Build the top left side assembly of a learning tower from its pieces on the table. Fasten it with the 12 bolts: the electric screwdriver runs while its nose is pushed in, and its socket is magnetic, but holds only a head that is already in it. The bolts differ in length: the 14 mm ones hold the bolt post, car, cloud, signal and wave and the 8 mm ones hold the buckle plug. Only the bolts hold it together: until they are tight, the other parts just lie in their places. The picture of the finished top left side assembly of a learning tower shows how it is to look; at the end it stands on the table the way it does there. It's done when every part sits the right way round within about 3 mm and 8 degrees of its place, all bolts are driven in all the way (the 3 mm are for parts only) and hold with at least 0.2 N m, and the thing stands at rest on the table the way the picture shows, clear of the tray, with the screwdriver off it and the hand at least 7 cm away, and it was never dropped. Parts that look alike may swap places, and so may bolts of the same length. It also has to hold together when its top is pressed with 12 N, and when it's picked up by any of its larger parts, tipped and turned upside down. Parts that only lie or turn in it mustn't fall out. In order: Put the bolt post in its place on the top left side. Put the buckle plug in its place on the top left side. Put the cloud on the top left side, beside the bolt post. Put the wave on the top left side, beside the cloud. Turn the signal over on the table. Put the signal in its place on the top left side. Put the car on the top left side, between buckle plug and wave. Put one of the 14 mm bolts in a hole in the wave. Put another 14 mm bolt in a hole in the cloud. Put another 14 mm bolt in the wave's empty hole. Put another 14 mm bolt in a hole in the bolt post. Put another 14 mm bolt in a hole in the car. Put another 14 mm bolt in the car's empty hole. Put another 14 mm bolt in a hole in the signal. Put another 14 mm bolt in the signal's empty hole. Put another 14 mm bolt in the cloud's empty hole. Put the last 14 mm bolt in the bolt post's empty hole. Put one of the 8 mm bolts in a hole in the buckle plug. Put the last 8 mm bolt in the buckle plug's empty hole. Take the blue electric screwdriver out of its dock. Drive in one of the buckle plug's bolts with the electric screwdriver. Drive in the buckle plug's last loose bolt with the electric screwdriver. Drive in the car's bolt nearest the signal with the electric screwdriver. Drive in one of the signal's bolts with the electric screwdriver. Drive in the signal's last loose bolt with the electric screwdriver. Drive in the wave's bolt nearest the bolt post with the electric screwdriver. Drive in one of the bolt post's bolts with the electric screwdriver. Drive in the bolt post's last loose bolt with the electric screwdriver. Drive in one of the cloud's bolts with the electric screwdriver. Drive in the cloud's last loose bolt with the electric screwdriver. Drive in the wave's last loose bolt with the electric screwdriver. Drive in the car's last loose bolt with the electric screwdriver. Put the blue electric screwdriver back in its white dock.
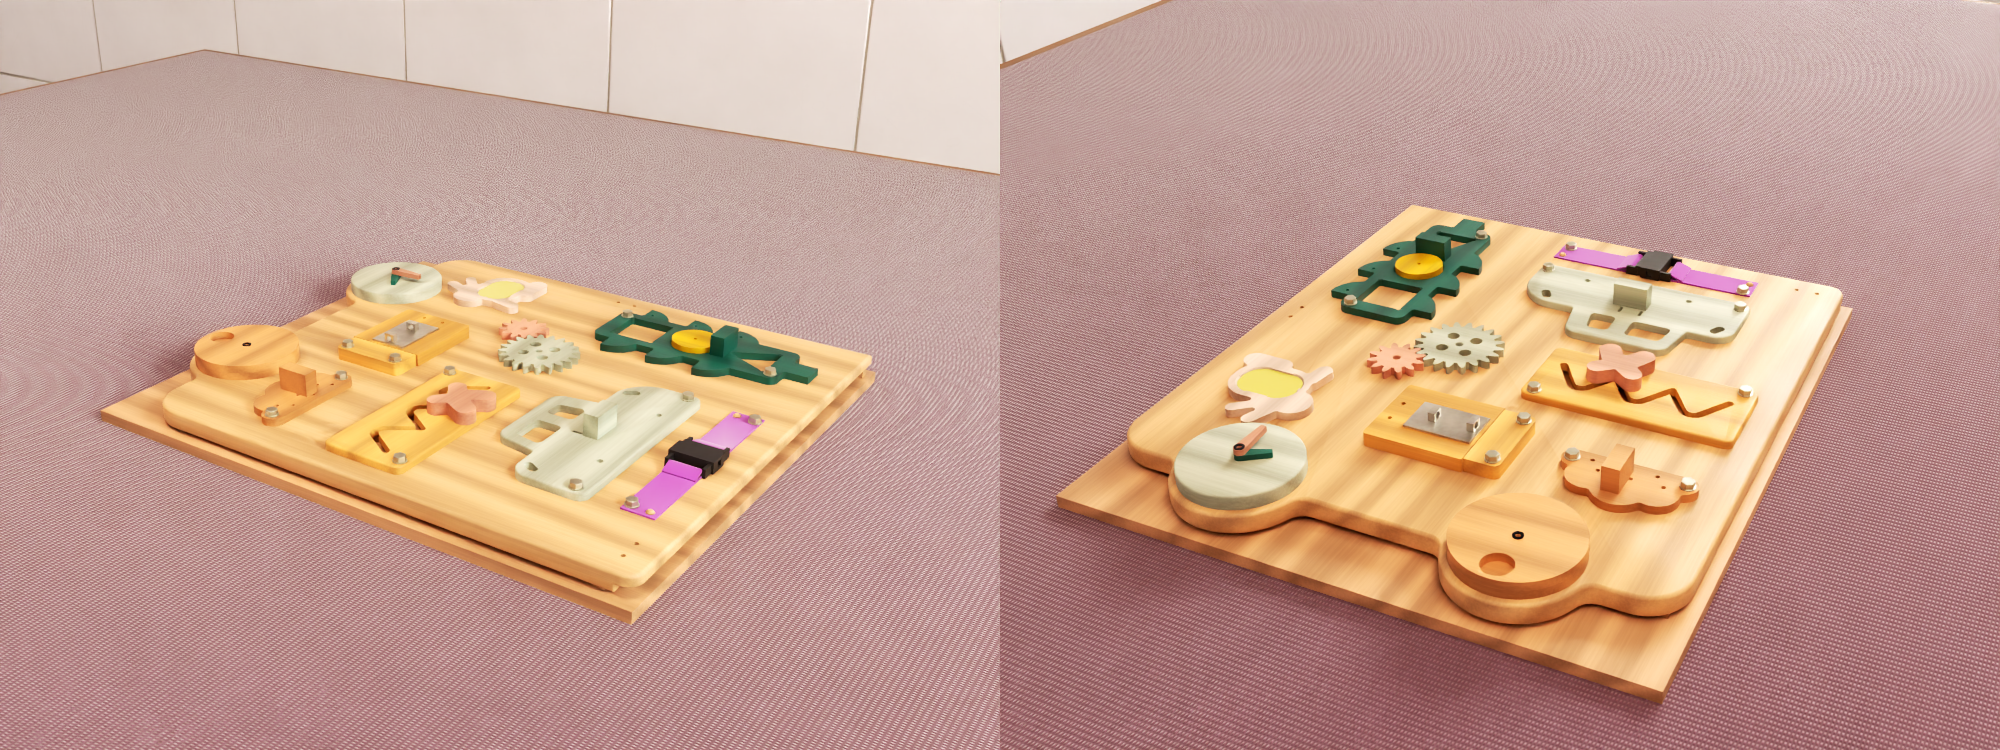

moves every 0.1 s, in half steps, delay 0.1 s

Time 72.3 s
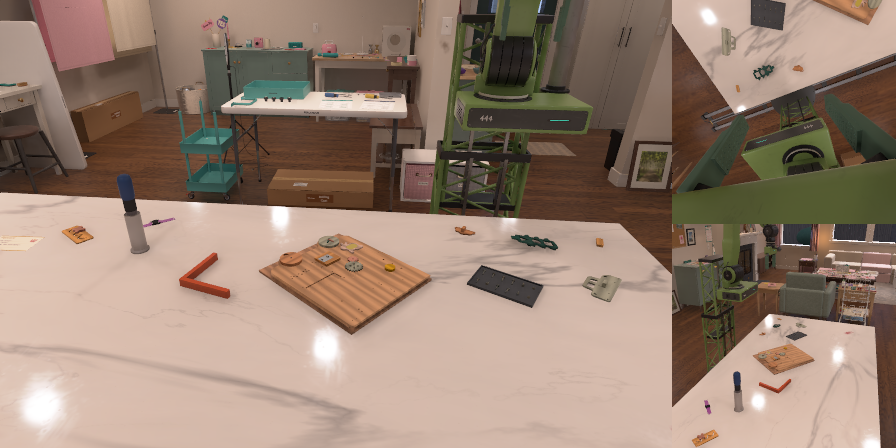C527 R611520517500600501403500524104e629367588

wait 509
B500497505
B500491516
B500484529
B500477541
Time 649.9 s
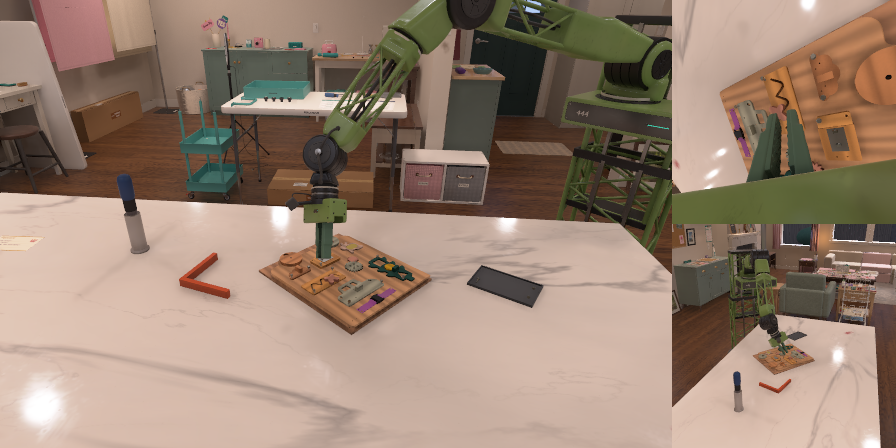C527 R499636463502584446450547573010e571497528

R580498501477542448500
R580496501477544448500
R580496504477544448500
R577494504478544450500
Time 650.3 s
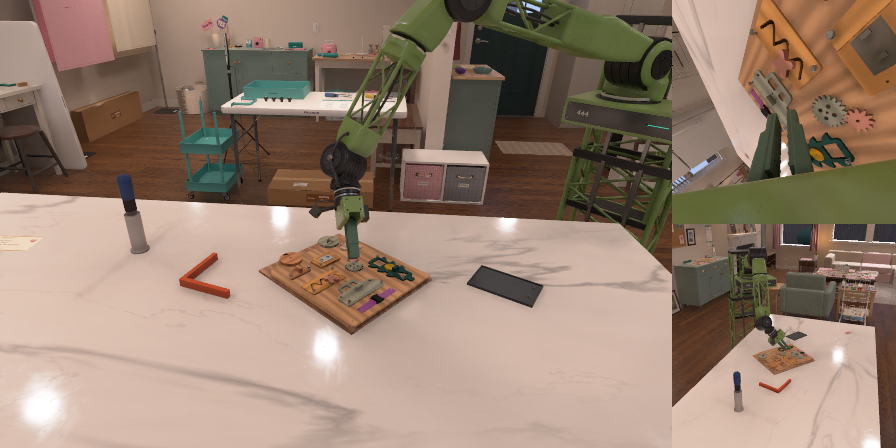C527 R517636463510571430497570571010e570494531

R577492504478544450500
R577494504479544451500
R574496503481546450500
R574498503484546451500
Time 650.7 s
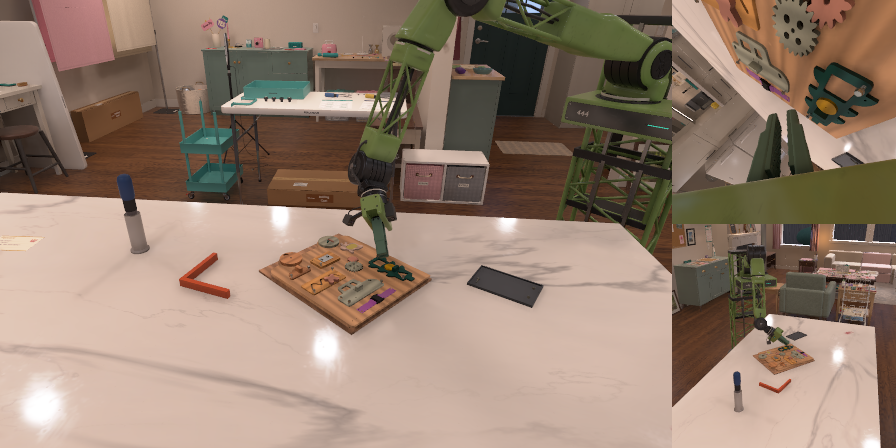C527 R533634464507556417546572552010e570492532

R577500506485548452500
R579502507486548454500
R580502509487550456500
R580502509489550459500
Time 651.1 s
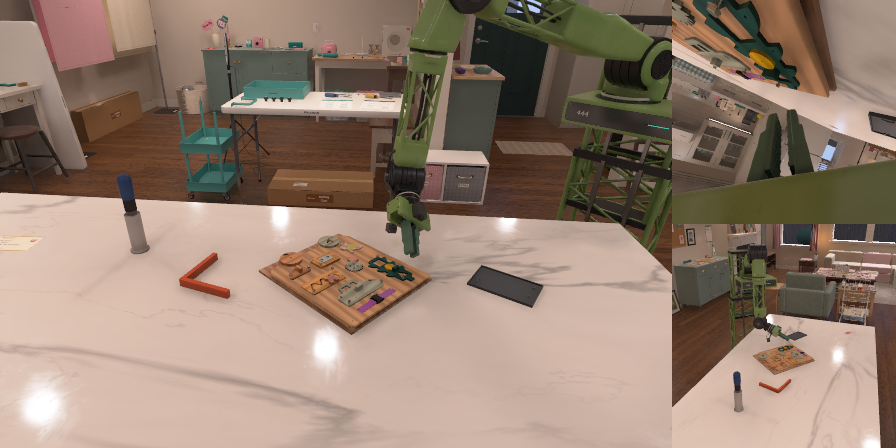C527 R550634465493546411583553521010e573491528

R580504509493548461500
R582506510495548465500
R581506513497546471500
R581508513500544476500
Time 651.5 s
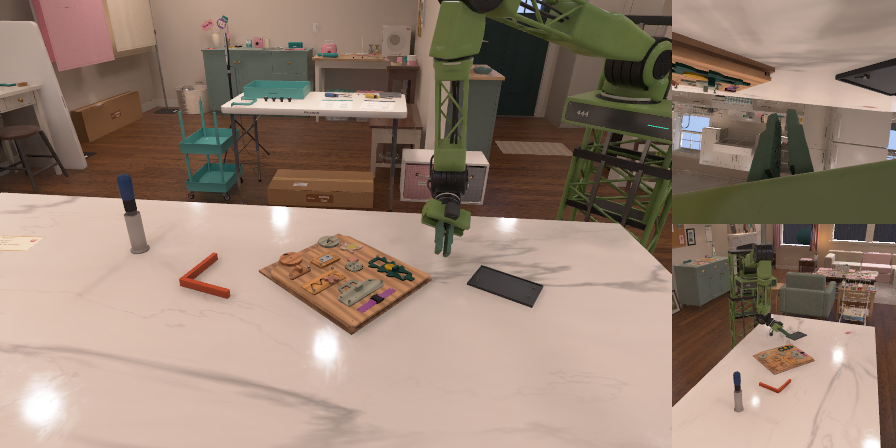C527 R568634468473546415595527484010e578490515

R582512510503542479500
R576516509504536485500
R564522510503530491500
R545522506502520496500
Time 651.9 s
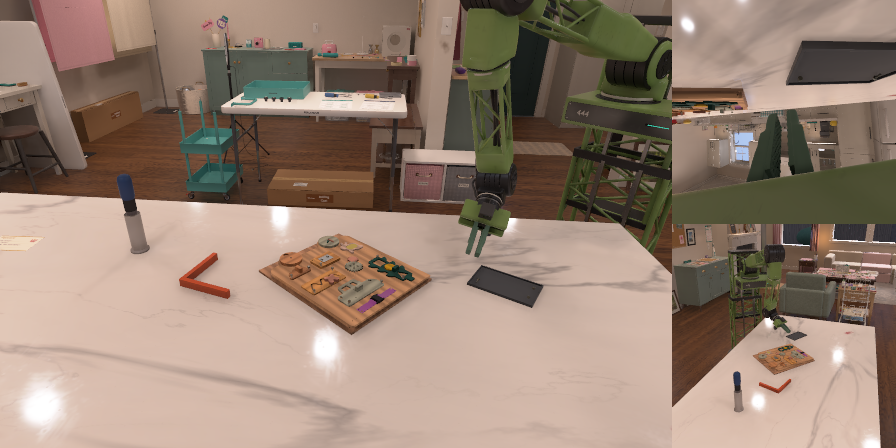C527 R585637470456552427589514457010e588494498

R527520501503512498500
R513514501502506499500
hold
hold
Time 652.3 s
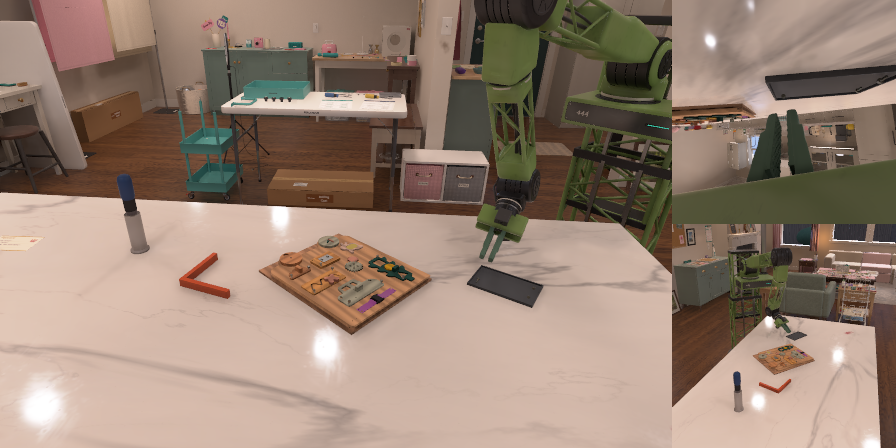C527 R590641471451554431586514450010e590498492

hold
hold
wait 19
R499500498
R497502495
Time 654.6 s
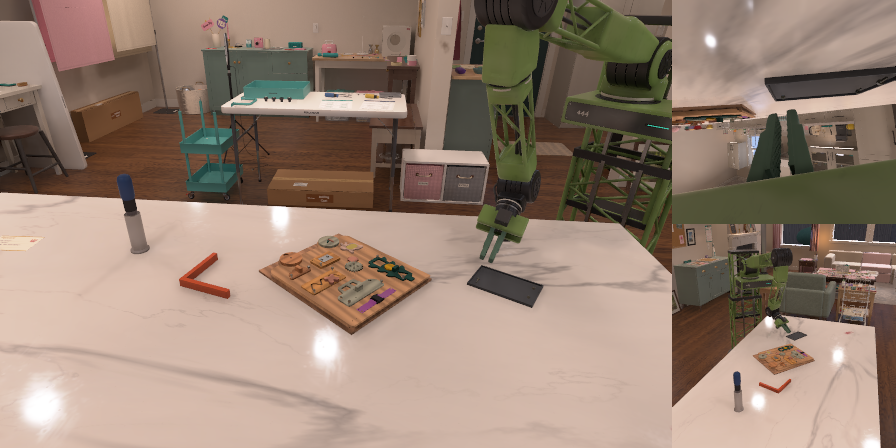C527 R590641471451554431586514450010e590497492

R492506488
R485512478
R481516472
R480516470500502500500
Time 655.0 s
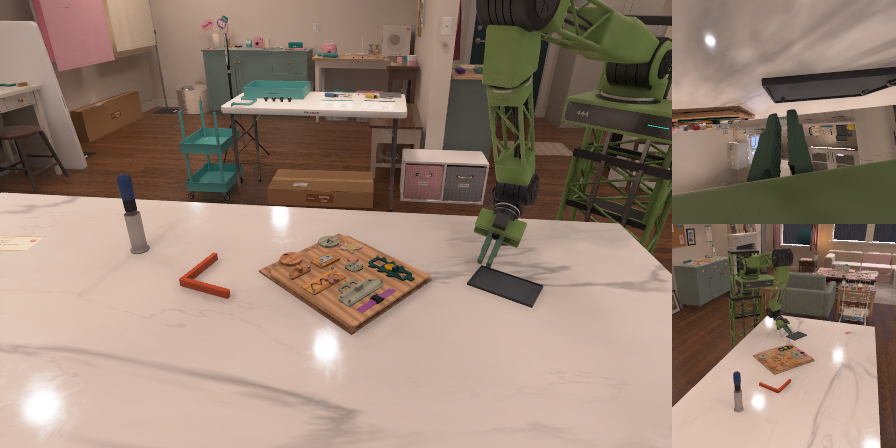C527 R587643467451554431586514450010e591498490

R481516472
R487516480
R492514488
R496510493
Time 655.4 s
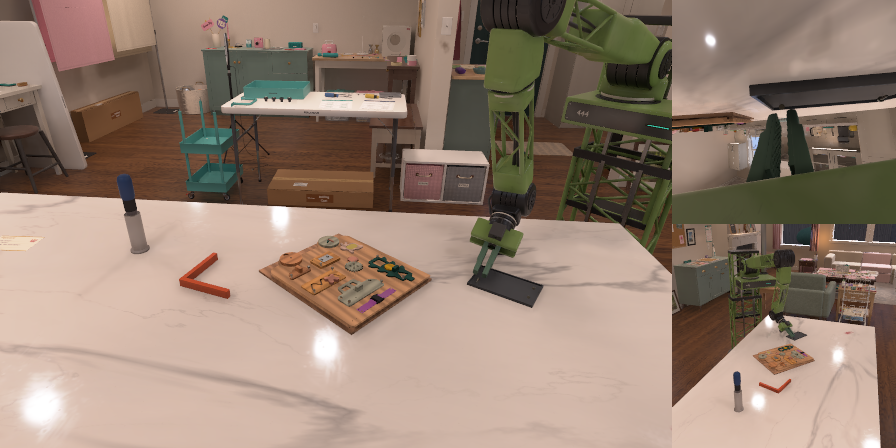C527 R584646462451554432585514449010e593500488

R498508497
hold
R500502500
hold
R500502500500500500490
hold
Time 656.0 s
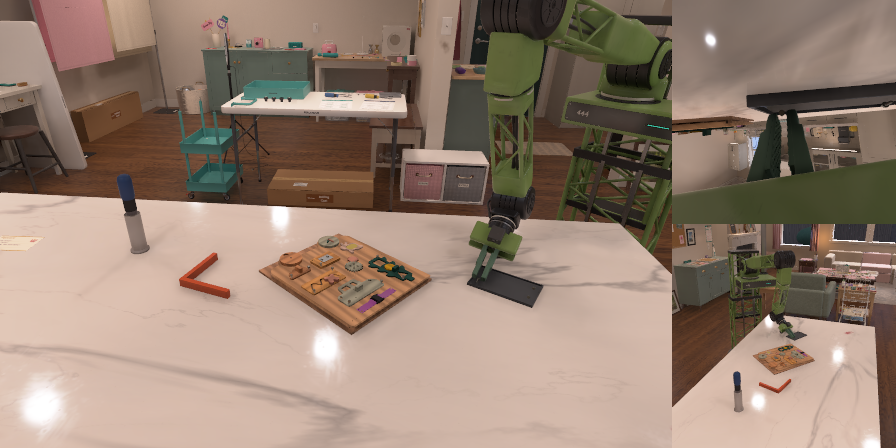C527 R584648462451554432585514449010e593502488

hold
hold
hold
hold
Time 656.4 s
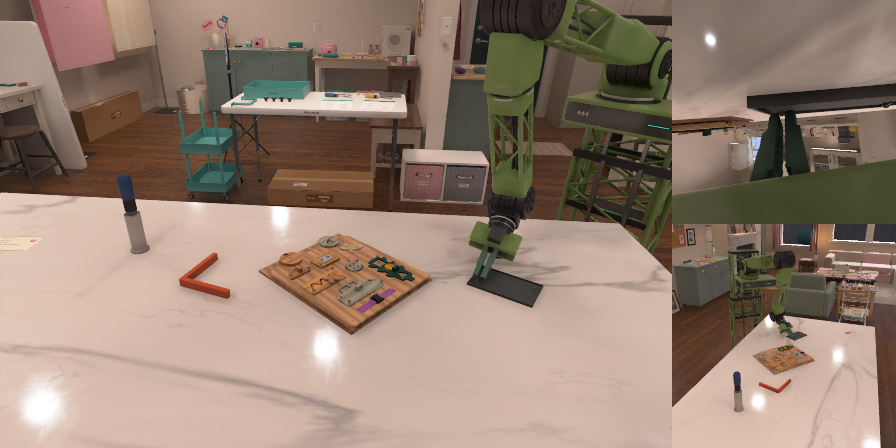C527 R584648462451554432585514449006e593502488

hold
hold
hold
hold
hold
R500502500
hold
hold
hold
R500500500
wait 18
R500496500
R500490500
R500478500
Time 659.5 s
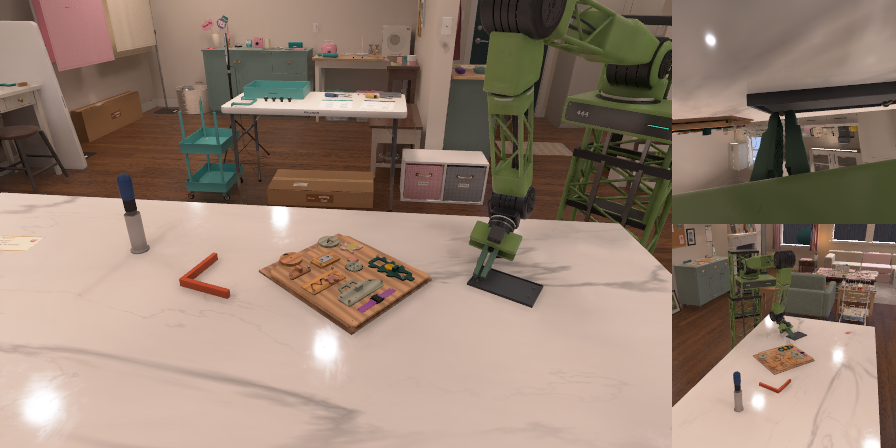C527 R584647462451554432585514449006e593500488

R497464502500498500500
R488460503501494502500
R473464503502488503500
R459476503504478507500
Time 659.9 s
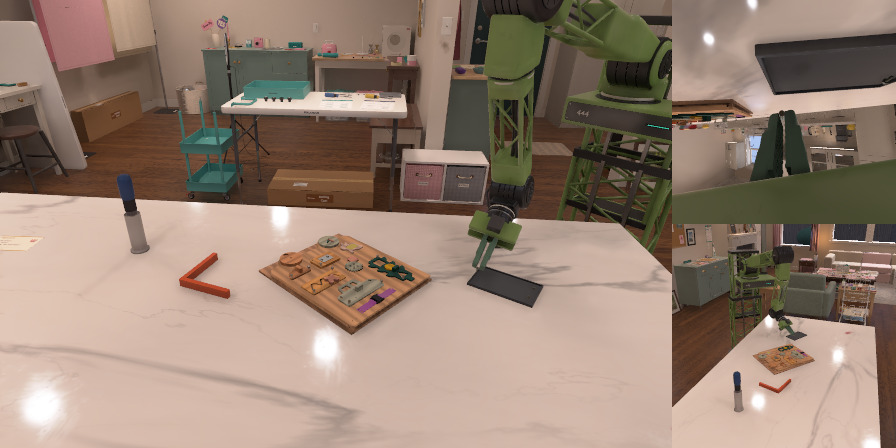C527 R581639462453554430587515453006e592492493

R447488507505470511500
R437496511506464516500
R431498512506460520500
R429498516510456525500
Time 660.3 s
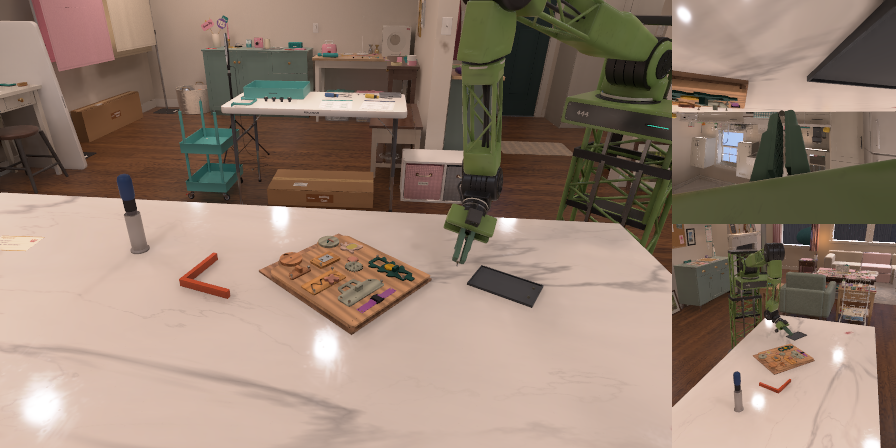C527 R568637464466552422593528478006e582489509

R431500515512454528500
R430498514511454531500
R428496512512452535500
R428496512515452536500
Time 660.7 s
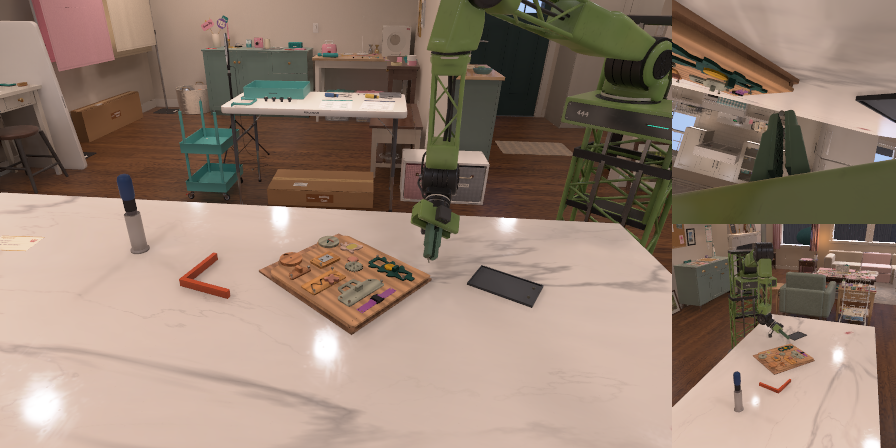C527 R552637467482553417586550513006e575488524

R428498512517452539500
R430498514516452542500
R432498514517452544500
R433496511519452543500
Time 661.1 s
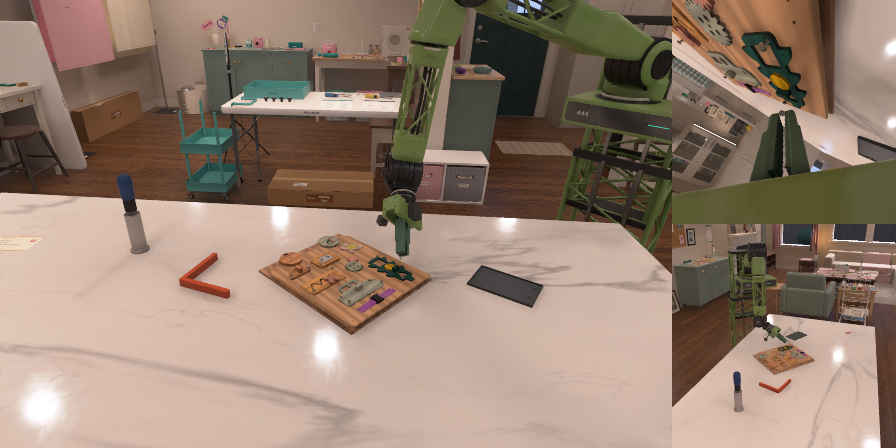C527 R537637470494560420555569548006e572488532

R436496509521454542500
R436500509522454543500
R435502510521454546500
R433502511523454545500
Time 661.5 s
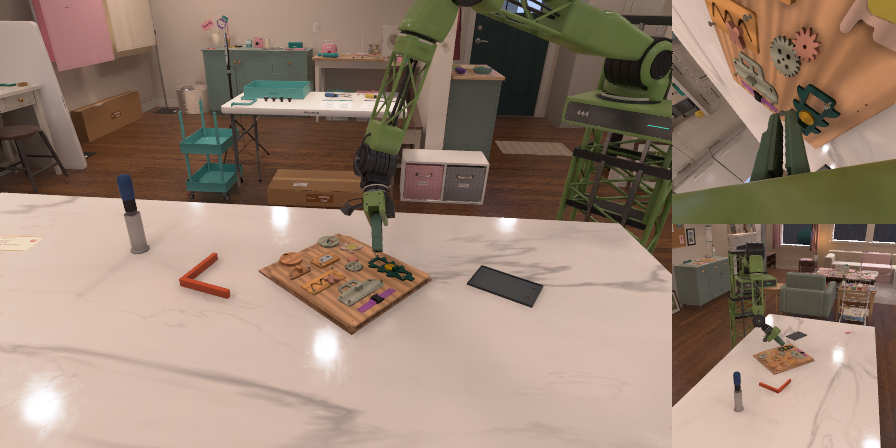C527 R523636472500571430509570571006e571488534

R436500512522456543500
R436500512522456543500
R437502514525456544500
R436502512526454543500
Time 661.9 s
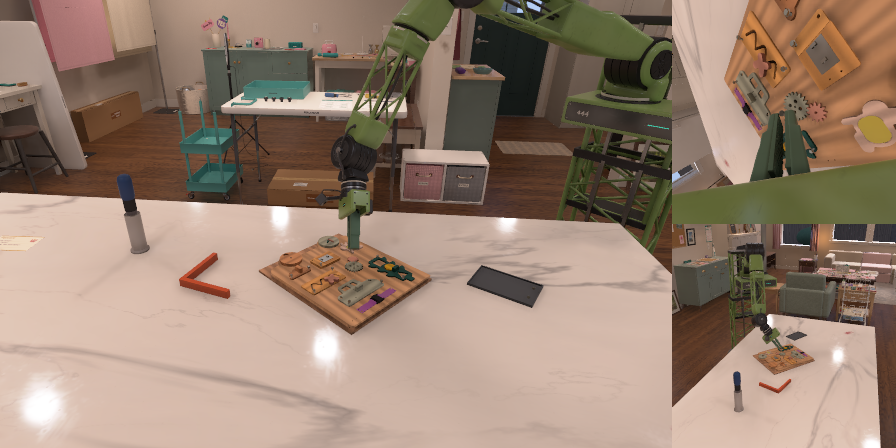C527 R509637475497582443463552576006e571489534

R436500512526454543500
R436502512526456543500
R439506510525456541500
R446516510523462535500
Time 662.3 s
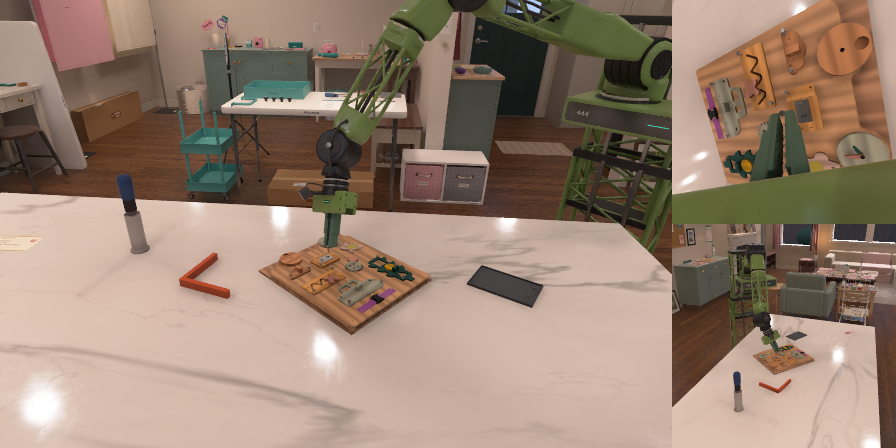C527 R494637478488589457425521563006e571491532

R457526507519470528500
R472526505512480518500
R485522503507490510500
R494512502
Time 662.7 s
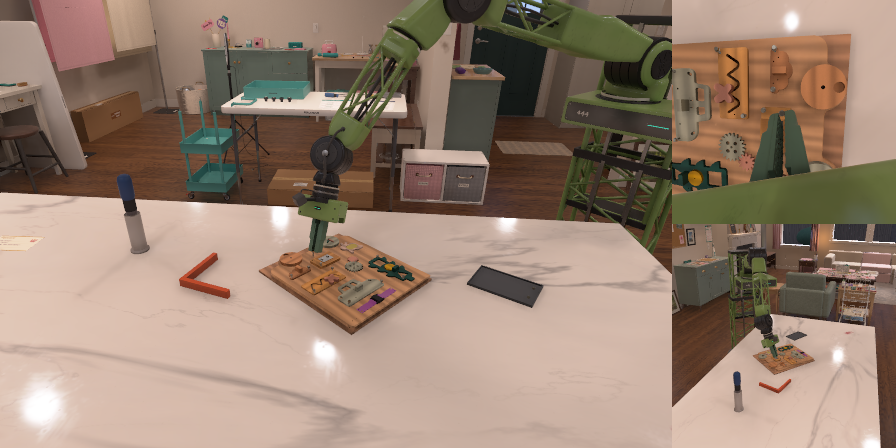C527 R487642480481591463414503551006e570497530

hold
R500500500
hold
hold
hold
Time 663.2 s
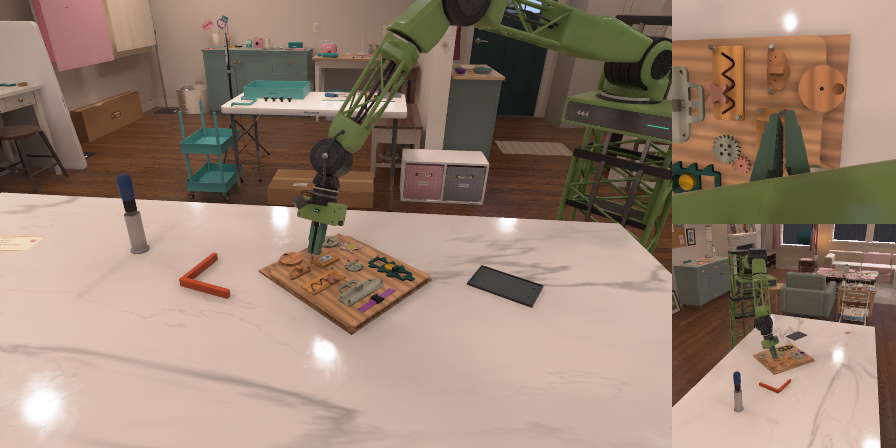C527 R487643480481591464414502551006e570497530

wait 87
R500504500
R501506502
R501508502
R501506502
R500506500
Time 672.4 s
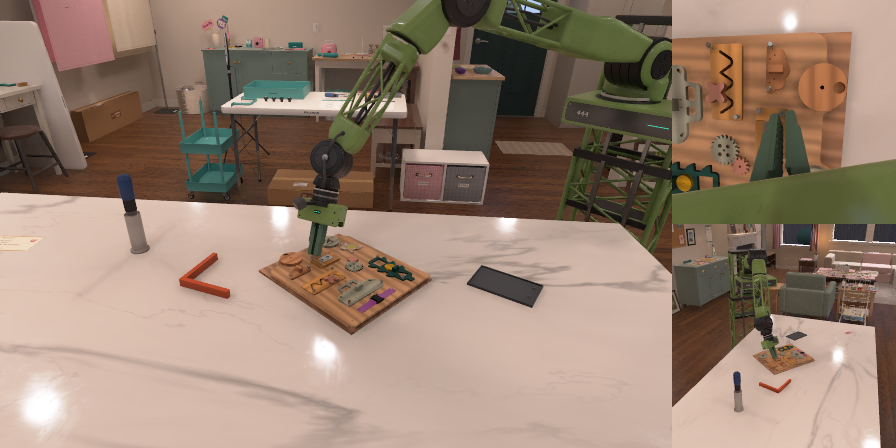C527 R487644480481591463414502551006e569498530

R500506500
hold
R500504500
R500502500
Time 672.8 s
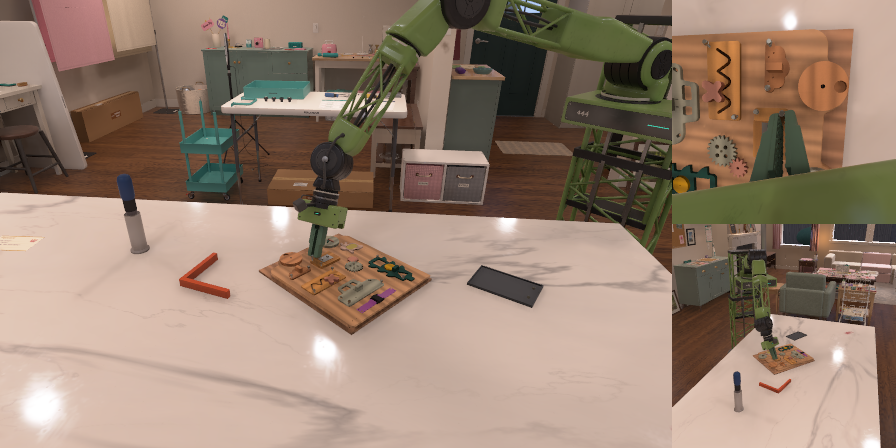C527 R487645480481591464414502551006e569499530

R500504500
R500506500
hold
R500506500
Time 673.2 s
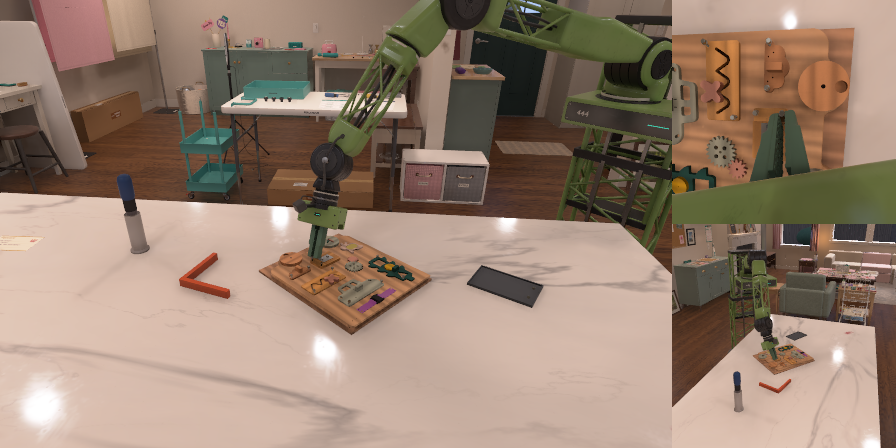C527 R487645480481591463414502551006e569500530

hold
hold
R500504500
hold
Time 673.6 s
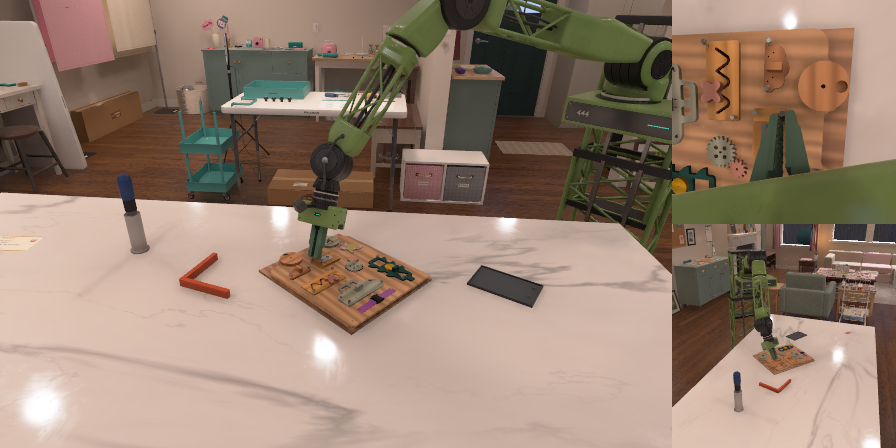C527 R487645480481591463414502551006e569500530

hold
hold
hold
hold
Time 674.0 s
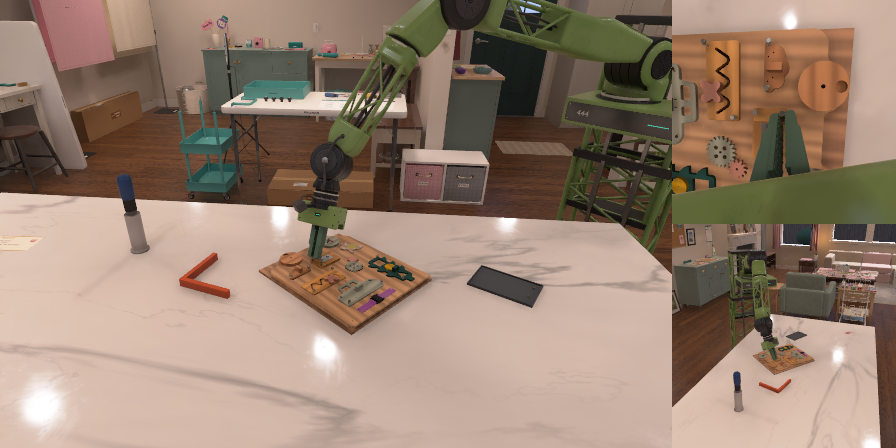C527 R487645480481591463414502551006e569500530

hold
hold
hold
hold
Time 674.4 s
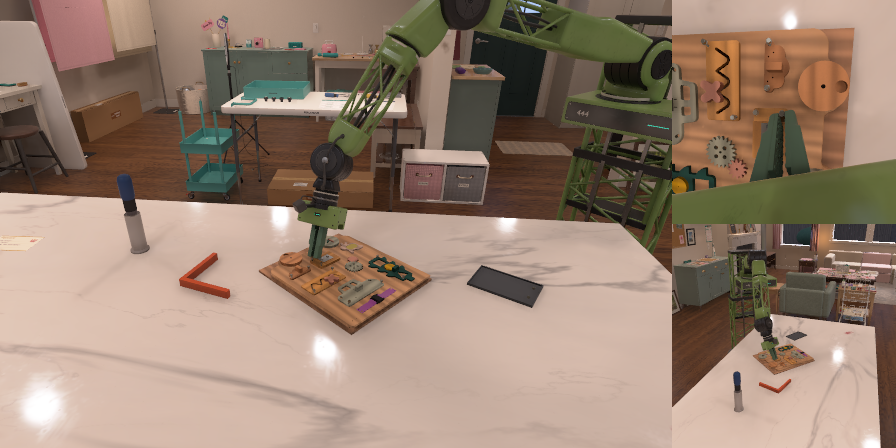C527 R487645480481591463414502551006e569500530

hold
hold
hold
hold
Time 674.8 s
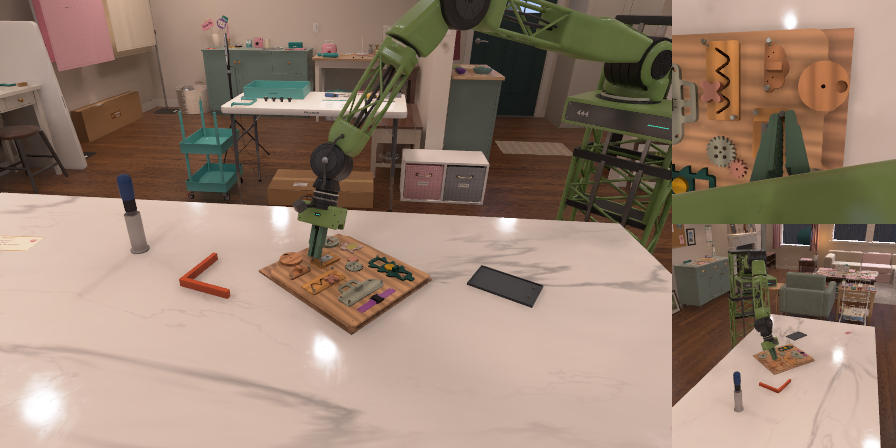C527 R487645480481591463414502551006e569500530

hold
hold
hold
hold
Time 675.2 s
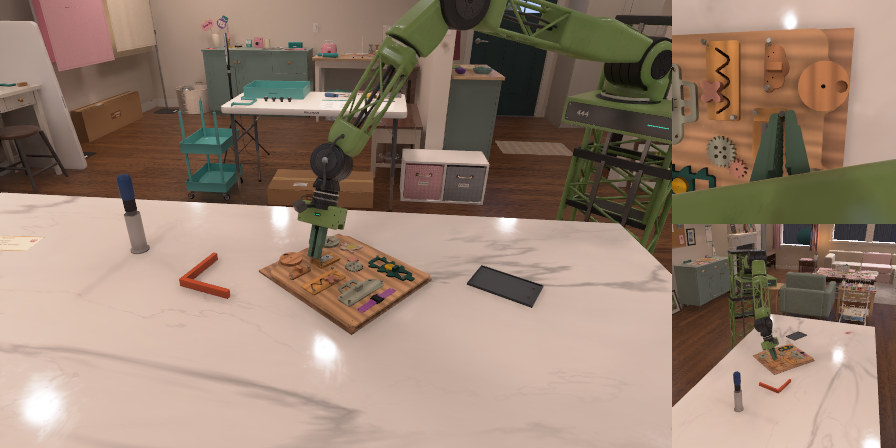C527 R487645480481591463414502551006e569500530

hold
hold
hold
hold
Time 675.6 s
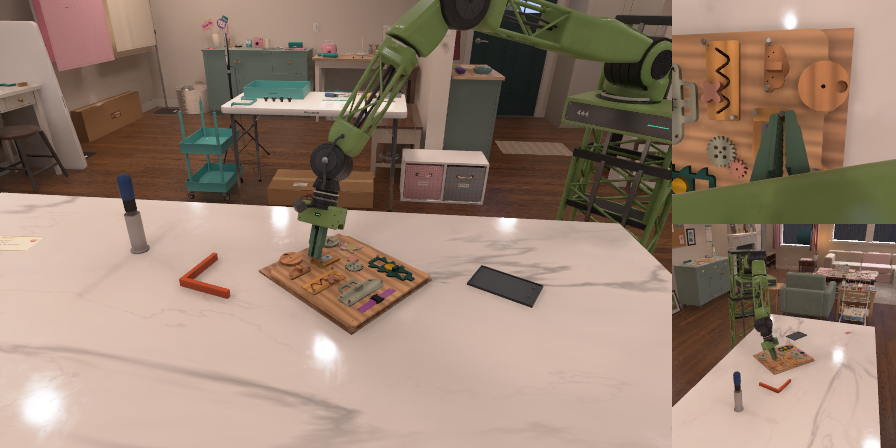C527 R487645480481591463414502551006e569500530

hold
hold
hold
hold
hold
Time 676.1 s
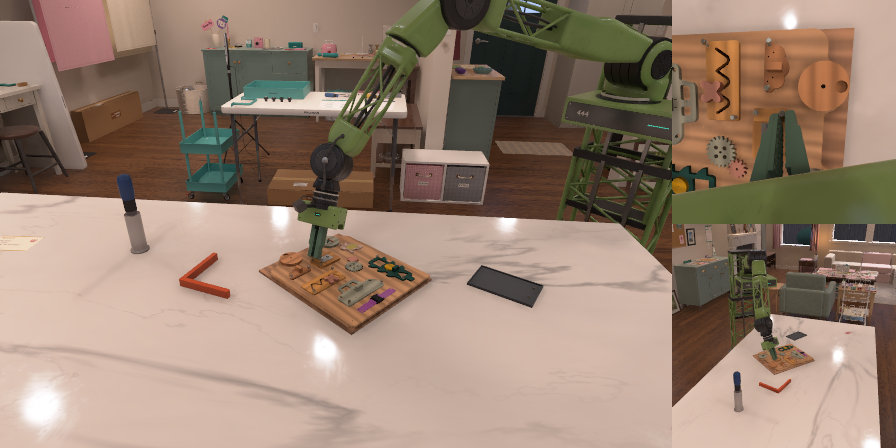C527 R487645480481591463414502551006e569500530

hold
hold
hold
hold
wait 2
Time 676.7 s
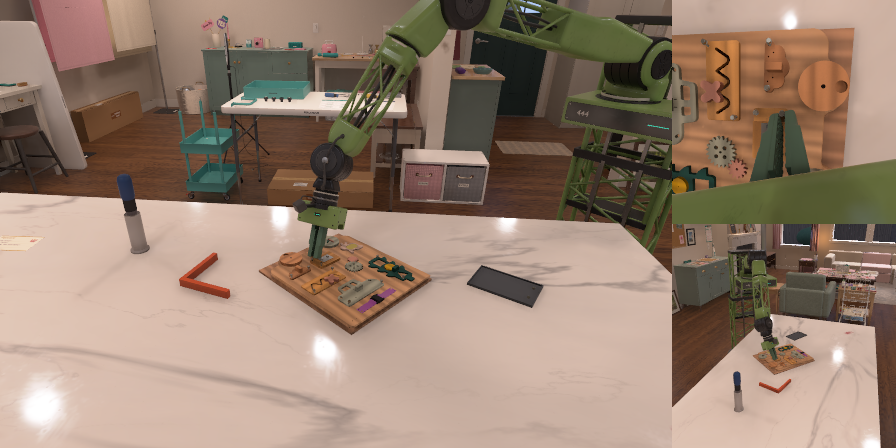C527 R487645480481591463414502551006e569500530

hold
hold
hold
hold
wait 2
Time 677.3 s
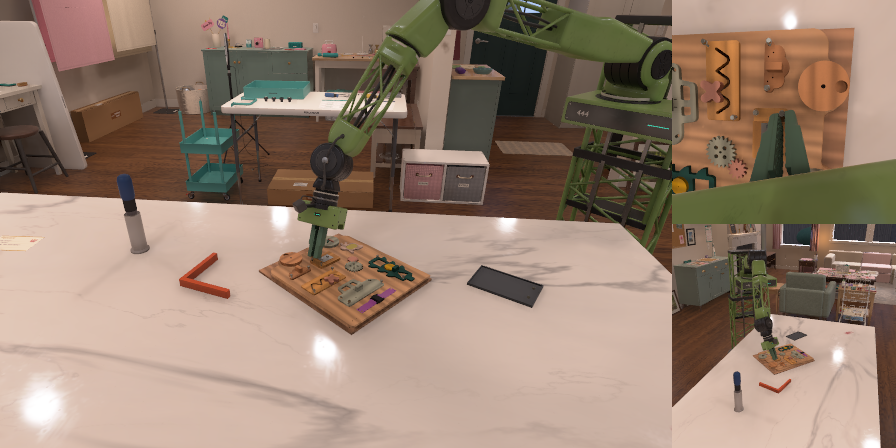C527 R487645480481591463414502551006e569500530

hold
hold
hold
hold
hold
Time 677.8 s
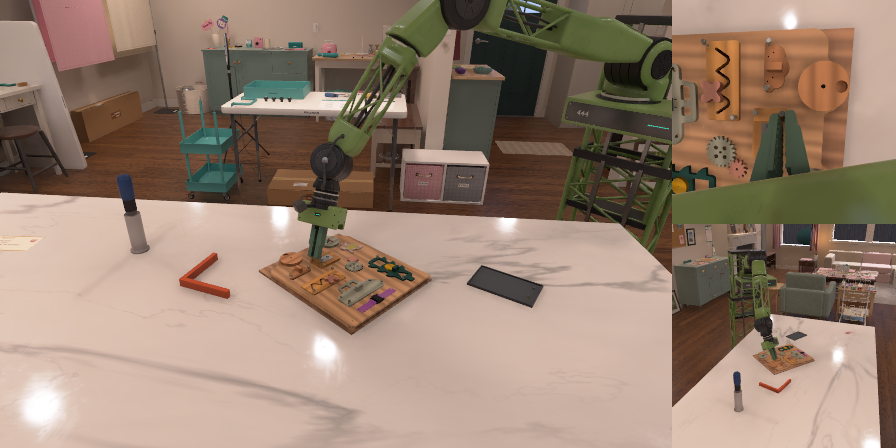C527 R487645480481591463414502551006e569500530

hold
hold
hold
hold
hold
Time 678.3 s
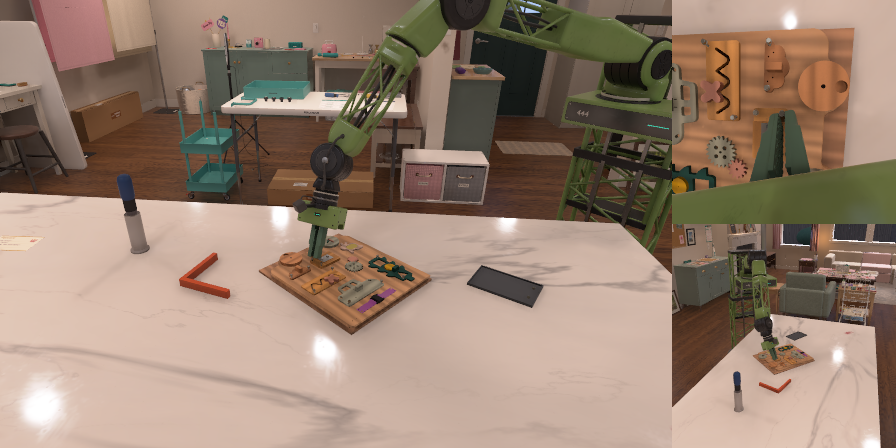C527 R487645480481591463414502551006e569500530

hold
hold
hold
hold
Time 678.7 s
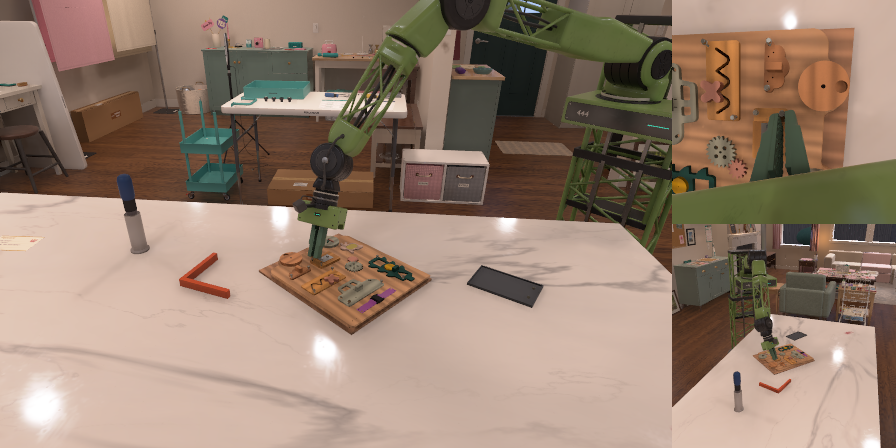C527 R487645480481591463414502551006e569500530

hold
hold
hold
hold
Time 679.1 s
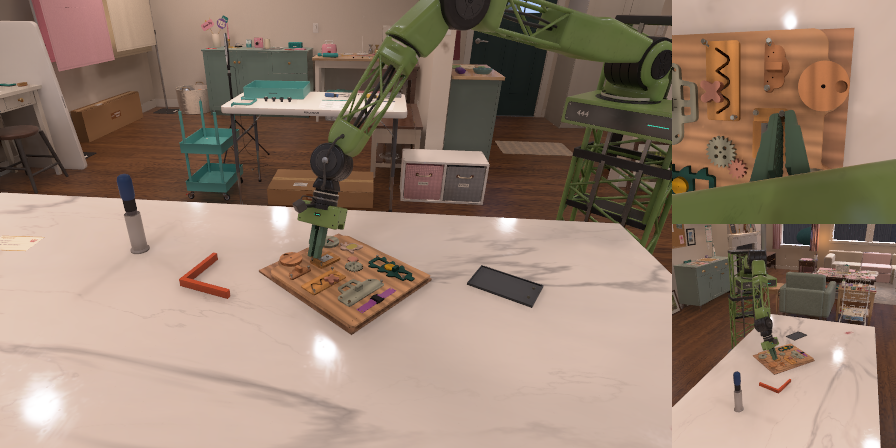C527 R487645480481591463414502551006e569500530

hold
hold
hold
hold
hold
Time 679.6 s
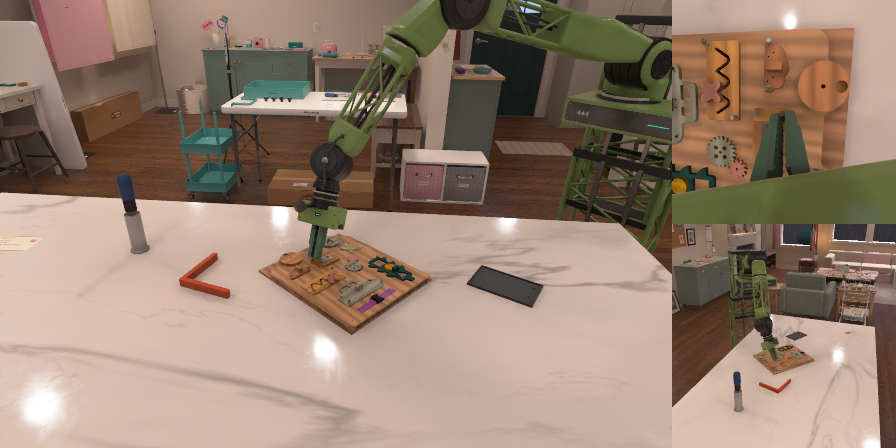C527 R487645480481591463414502551006e569500530

hold
hold
hold
hold
